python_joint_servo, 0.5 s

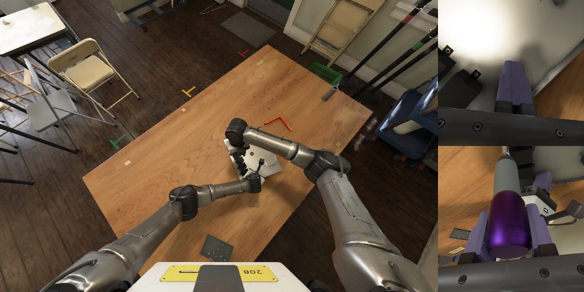R joints 51 23 -77 93 64 -102 46, 437 -94 207, -25 -15 -96, 37 -93 5, 36. L joints 29 -11 -87 57 5 -52 53, 371 -210 28, 40 -28 -87, -58 -82 0, 0. Torso joints 519. Base. Head 0 69. Camera 216 0 882, 36 0 -93, 0 -100 0
right.servo_j([0.896, 0.405, -1.337, 1.625, 1.112, -1.780, 0.796])
right.gripper.move(0.036)
left.servo_j([0.506, -0.198, -1.516, 0.994, 0.093, -0.910, 0.927])
left.gripper.move(0.000)
torso.move(0.519)
base.move(0.000, 0.000, 0.000)
head.move(0.002, 1.200)

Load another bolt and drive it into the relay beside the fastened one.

right.servo_j([0.897, 0.404, -1.339, 1.624, 1.112, -1.782, 0.796])
right.gripper.move(0.027)
left.servo_j([0.504, -0.198, -1.516, 0.993, 0.089, -0.906, 0.930])
